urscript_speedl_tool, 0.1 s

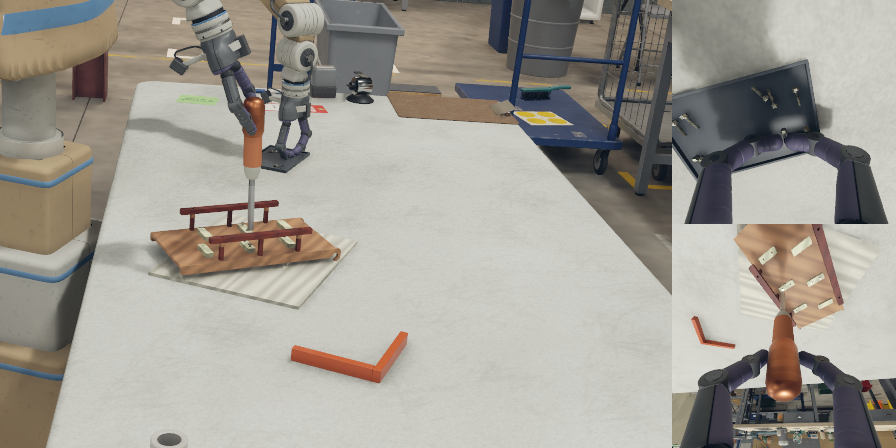R -86 491 1689, 45 89 -4, 12 -1 99, 29, tips 0 -24 145, 0 22 146. L -25 741 2293, 4 100 7, 51 -8 86, 1, tips 0 9 128, 0 -9 127. Base. Camera 739, 3 36 93, 100 -9 0

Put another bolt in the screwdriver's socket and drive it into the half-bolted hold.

speedl(in_tool([0.000, 0.000, 0.000, 0.00, 0.00, 0.00]), a=5) # right
rq_move(226) # right
set_thumb([0.000, 0.000, 0.000]) # right
set_index([0.000, 0.000, 0.000]) # right
speedl(in_tool([0.000, 0.000, 0.000, 0.00, 0.00, 0.00]), a=5) # left
rq_move(255) # left
set_thumb([0.000, -0.013, 0.001]) # left
set_index([0.000, 0.015, 0.002]) # left
set_base([0.000, 0.000, 0.00])
